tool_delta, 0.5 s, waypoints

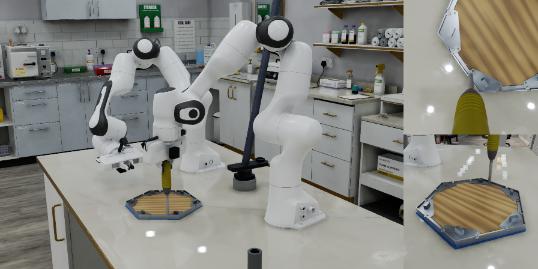R -320 606 1967, 62 26 -74, -77 0 -64, 9. L -140 511 1645, -4 100 3, 60 0 80, 34. Camera 707, 0 23 97, 100 2 0

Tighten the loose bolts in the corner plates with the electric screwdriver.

R500500500500500500501 L500501499500500500493
